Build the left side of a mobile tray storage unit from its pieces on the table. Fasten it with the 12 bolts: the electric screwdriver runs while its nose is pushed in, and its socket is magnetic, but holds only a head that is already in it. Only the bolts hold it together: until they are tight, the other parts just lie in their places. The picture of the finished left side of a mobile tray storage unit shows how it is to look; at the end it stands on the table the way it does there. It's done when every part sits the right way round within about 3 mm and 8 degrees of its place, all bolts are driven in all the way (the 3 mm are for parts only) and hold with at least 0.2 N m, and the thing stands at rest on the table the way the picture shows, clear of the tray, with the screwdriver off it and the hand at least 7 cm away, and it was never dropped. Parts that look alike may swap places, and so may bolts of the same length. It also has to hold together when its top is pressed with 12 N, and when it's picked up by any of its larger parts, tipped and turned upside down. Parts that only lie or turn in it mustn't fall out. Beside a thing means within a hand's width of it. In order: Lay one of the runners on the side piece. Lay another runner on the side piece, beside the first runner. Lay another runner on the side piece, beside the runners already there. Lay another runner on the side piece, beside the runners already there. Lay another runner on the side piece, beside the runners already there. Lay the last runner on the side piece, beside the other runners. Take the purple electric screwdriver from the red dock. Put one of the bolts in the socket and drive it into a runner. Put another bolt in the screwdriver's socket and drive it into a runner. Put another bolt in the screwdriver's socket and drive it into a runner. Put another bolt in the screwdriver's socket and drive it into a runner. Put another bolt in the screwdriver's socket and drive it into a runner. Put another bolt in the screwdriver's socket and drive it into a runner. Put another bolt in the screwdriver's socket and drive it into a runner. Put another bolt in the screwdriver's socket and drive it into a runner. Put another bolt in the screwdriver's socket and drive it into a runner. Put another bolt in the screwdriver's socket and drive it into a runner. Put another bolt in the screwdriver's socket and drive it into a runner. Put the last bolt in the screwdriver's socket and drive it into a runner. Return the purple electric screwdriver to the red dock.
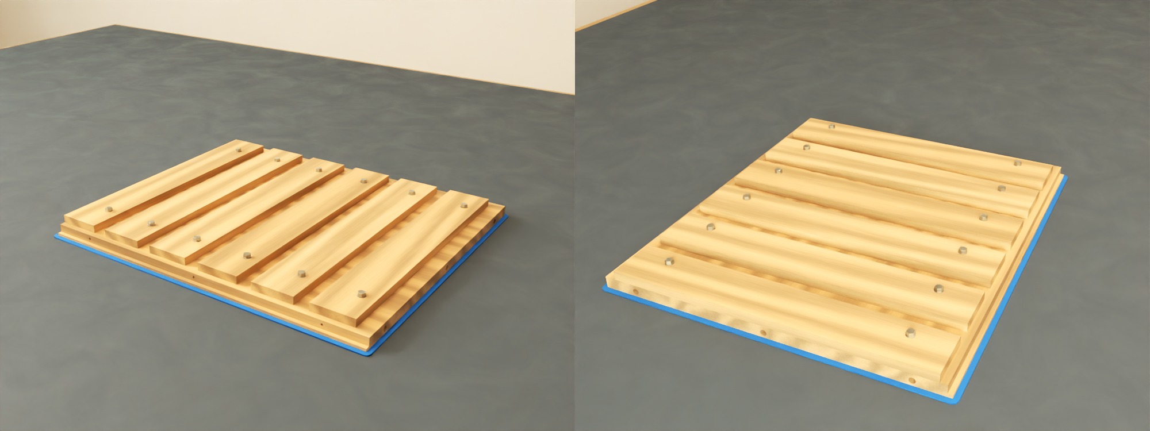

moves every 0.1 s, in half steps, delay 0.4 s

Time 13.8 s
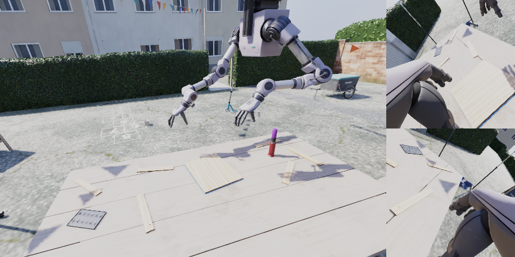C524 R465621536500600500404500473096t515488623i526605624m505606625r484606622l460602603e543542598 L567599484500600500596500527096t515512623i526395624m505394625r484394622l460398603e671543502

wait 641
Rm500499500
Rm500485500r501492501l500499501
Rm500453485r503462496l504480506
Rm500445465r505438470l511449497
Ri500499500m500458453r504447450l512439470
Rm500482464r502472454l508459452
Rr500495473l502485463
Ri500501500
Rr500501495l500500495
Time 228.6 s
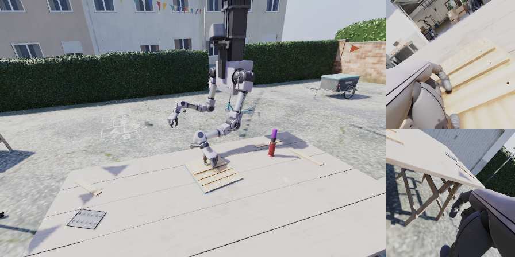C524 R442668632494598484450483415032t515514610i524578611m505544574r489540566l473537559e532638682 L516681487507598484444517581026t515482609i523426609m505456574r489460566l473462559e567635559

L501500496
hold
L503500497
hold
L502500499
Lt500502500i500497501
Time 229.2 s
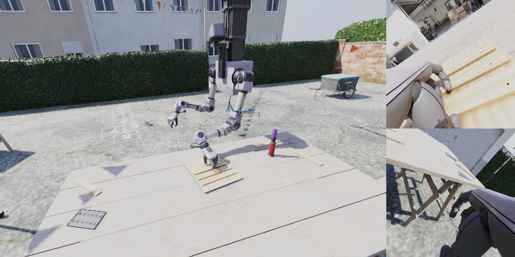C524 R442668632494598484450483415032t515514610i524578611m505544574r489540566l473537559e532638682 L517681486507598484444517581026t515482609i523426609m505456574r489460566l473462559e567634559

L502500500t500504501i500496502
L500498502
L498494501t500502501
L498490501
L496490499
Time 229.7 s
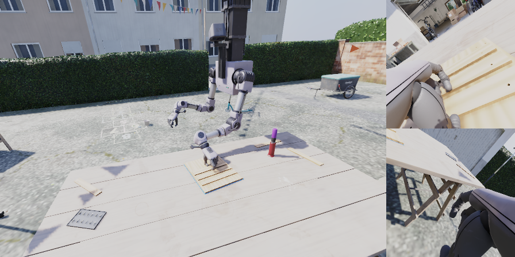C524 R442668631494598484450483415032t515514610i524578611m505544574r489540566l473537559e532638682 L517681485507598484444517581029t515484609i524423610m505456574r489460566l473462559e568635558

L496490499
L496488499
L496488499
L495490497
L495490497
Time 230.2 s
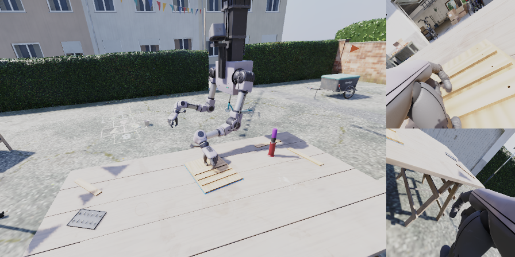C524 R442668631494598484450483415032t515514610i524578611m505544574r489540566l473537559e532638682 L516679486507598484444517581032t515486610i524422611m505456574r489460566l473462559e567634558

L493490496
L492490498
L494490499
L494490499
L495490497
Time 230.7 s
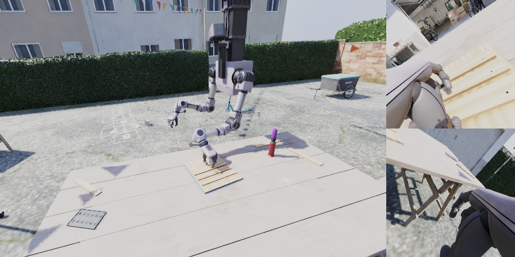C524 R442668631494598484450483415032t515514610i524578611m505544574r489540566l473537559e532638682 L515676485507598484444517581032t515486610i524422611m505456574r489460566l473462559e566634558

L495490497
L493490496
L492492498
L492492498
L492492498
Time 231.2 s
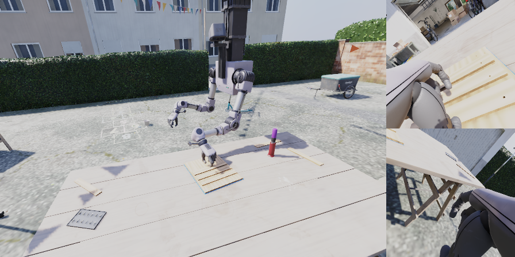C524 R442668631494598484450483415032t515514610i524578611m505544574r489540566l473537559e532638682 L514674485507598484444517581032t515486610i524422611m505456574r489460566l473462559e564633557

L493490496
L493490496
L493492496
L492492498
L492492498
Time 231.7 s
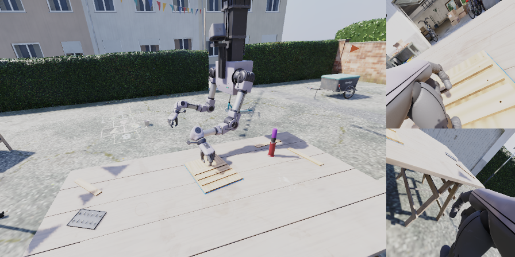C524 R442668632494598484450483415032t515514610i524578611m505544574r489540566l473537559e532638682 L511671484507598484444517581032t515486610i524422611m505456574r489460566l473462559e562632556

L492490498
L493490496
L495492497
hold
hold
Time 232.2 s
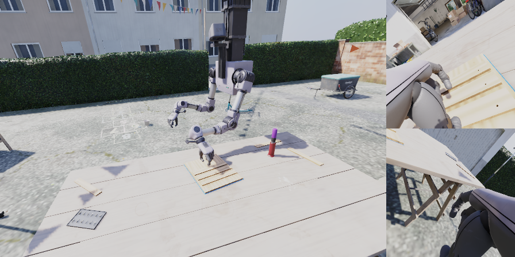C524 R442668632494598484450483415032t515514610i524578611m505544574r489540566l473537559e532638682 L510669483507598484444517581032t515486610i524422611m505456574r489460566l473462559e560632556

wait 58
L500500502500502500500t500499500
R496498501500502500500 L503498505505508497500t501496499i500503499m500500499r500500499l500500499
R491496502498504500500 L508498508512514495500t501493499i500506498m500500497r500500497l500500497
R487494503498504500500 L514498510519524490500t500501500i500500499m500500499r500501500l500500499
R487492503498504500500 L519496515526534488500t499502499m500500501r500500501l500500502
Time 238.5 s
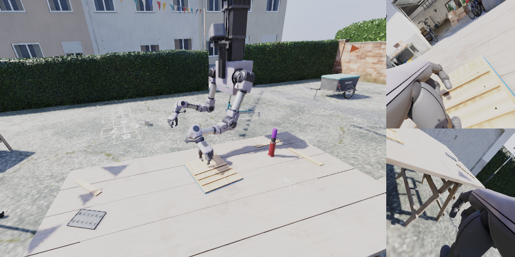C524 R442668631494598484450483415032t515514610i524578611m505544574r489540566l473537559e532638682 L509668483507599484445517582031t515486610i524422611m505456574r489460566l473462559e560631556

R481490503496506501500 L524494518532544485500t499503499r500500502
R474488506496510501500 L528494521534550486500t500501499
R471484507496512499500 L527494523534556486500m500500501
R471482509496510499500 L527496525532556487500
R464480512494512501500 L525496523530558489500
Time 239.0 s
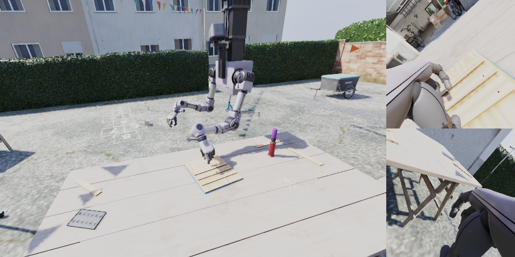C524 R439666632493598482447481417032t515514610i524578611m505544574r489540566l473537559e529637684 L513667487515599500467505594030t515484609i524423610m505456573r489460566l473462559e566633555

R460480513494514501500 L525494525528560488500
R458480512494516501500 L525494525525562490500
R456480510494514501500 L525496525525564492500
R463484509494512501500 L527496525522564493500
R467484508496512501500 L527494525520564495500
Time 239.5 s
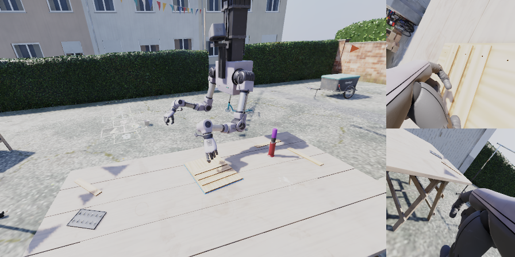C524 R429661635491597478437477426032t515514610i524578611m505544574r489540566l473537559e524636686 L521665494533593515522477595030t515485608i524422610m505456574r489460566l473462560e577635551

R471484507496510501500 L524496527518562494500
R472486505496510501500 L524496527517564496500
R476488504496508499500 L524496527517566496500
R485492504498506500500 L526494527517566498500
R489496503 L527494525517564498500
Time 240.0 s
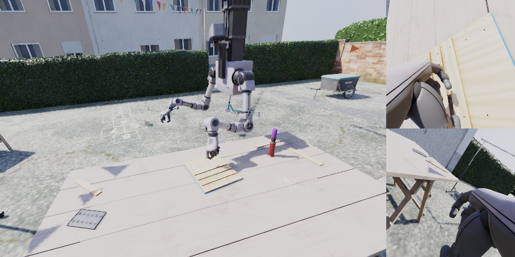C524 R420657637489596474430474434032t515514610i524578611m505544574r489540566l473537559e518634688 L529664500546588508567460563030t515485608i524422610m505456574r489460566l473462560e590634547

R491496502500504502500 L527494525516562500500
L527494525516562502500
L527494523516564502500
L529496524517564504500
L527496523517564506500
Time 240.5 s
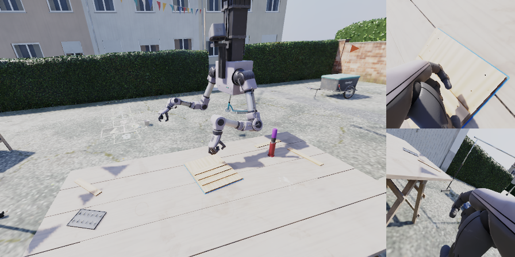C524 R416655638487595473427473437032t515514610i524578611m505544574r489540566l473537559e515633688 L535663506548587493587453515030t515485608i524422610m505456574r489460566l473462560e605630540

R500500500 L529494524519564507500
L527494523519562507500
L530494522520562509500
L530494522522562512500
L530494520524562512500
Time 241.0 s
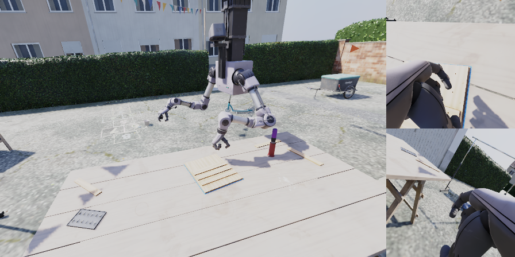C524 R416655638487595473427472438032t515514610i524578611m505544574r489540566l473537559e515633688 L542661512537591480580458458030t515485608i524422610m505456574r489460566l473462560e620616526

L528494521523560514500
L528494519525558514500
L530494520527556515500
L527496517527550515500
L523498514522538512500
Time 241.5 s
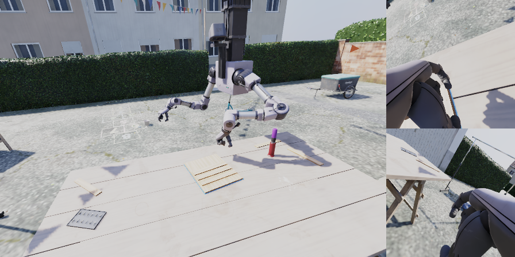C524 R416655638487595473427472438032t515514610i524578611m505544574r489540566l473537559e515633688 L549660519515597483542478412030t515485608i524422610m505456574r489460566l473462560e628590508

L517498508517528508500
L509498504511518505500
L504498501
hold
hold
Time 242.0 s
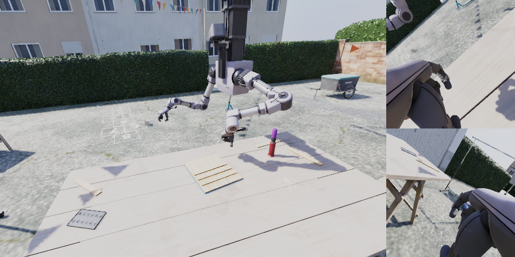C524 R416655638487595473427472438032t515514610i524578611m505544574r489540566l473537559e515633688 L555659523501600499507499400030t515485608i524422610m505456574r489460566l473462560e626576501

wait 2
R500498500
R500490500e498490501 L500490500e499486498
R500476500e498474501 L500476500e499470498
R498458500e498456501 L500458500e500456500
R500448500e500444500 L500448500e501448502
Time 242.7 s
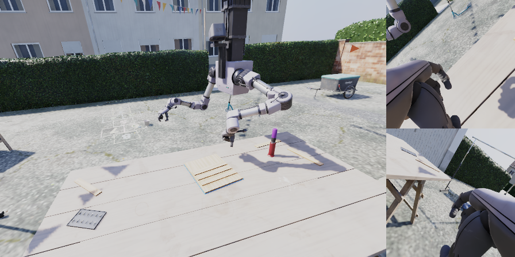C524 R416655638487595473427472438032t515514610i524578611m505544574r489540566l473537559e515633688 L555659523500600500505500400030t515485608i524422610m505456574r489460566l473462560e625576501

R500442500e500436500 L500440500e503442503
R500438500e500430500 L502436500e503438505
R500436500e502424500 L502436499e506438508
R500442500e504424499 L502440499e510444511
R500454500e506430499 L504452501e513456514
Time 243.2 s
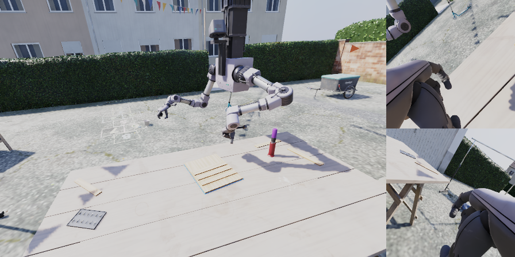C524 R416644638487595473427472438032t515514610i524578611m505544574r489540566l473537559e515623688 L555648523501600500505500400030t515485608i524422610m505456574r489460566l473462560e625564499

R500468500e507440498 L504464501e515468516
R502486500e507458498 L504482499e513486515
L502494499
hold
hold
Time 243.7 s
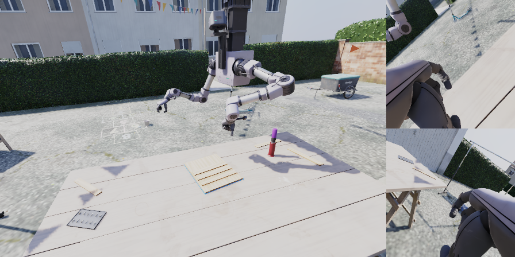C524 R416631638487595473427472438032t515514610i524578611m505544574r489540566l473537559e515610688 L555635523502600501505500400030t515485608i524422610m505456574r489460566l473462560e624551499

hold
hold
R500498500 B498500502
B490499512
B475498529
